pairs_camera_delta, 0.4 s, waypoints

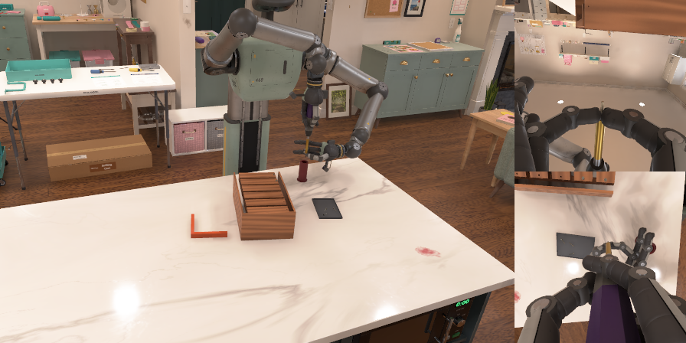R 213 -191 1769, -4 91 42, -29 -41 86, 23, tips 0 -10 144, 23 -9 141, 0 30 146, -23 -9 140. L 200 -71 1844, -91 10 -39, 39 44 -81, 0, tips 0 10 128, 23 -78 145, 0 -6 131, -23 -78 145. Base. Camera 1729, 5 -89 -46

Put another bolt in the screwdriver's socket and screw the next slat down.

R: position x=+0 y=-1 z=+0 rotation rx=+0.0 ry=+0.0 rz=-0.1 grip=-15 thumb thumb_x=+0 thumb_y=+25 thumb_z=-15 index index_x=+0 index_y=+0 index_z=+0 middle middle_x=+0 middle_y=-36 middle_z=-14 ring ring_x=+0 ring_y=+1 ring_z=+0 | L: position x=-1 y=+1 z=+0 grip=+10 thumb thumb_x=+0 thumb_y=+5 thumb_z=+1 index index_x=+0 index_y=-19 index_z=-11 middle middle_x=+0 middle_y=-5 middle_z=+0 ring ring_x=+0 ring_y=-19 ring_z=-11 | base forward=+0 left=+0 turn_left=+0.0
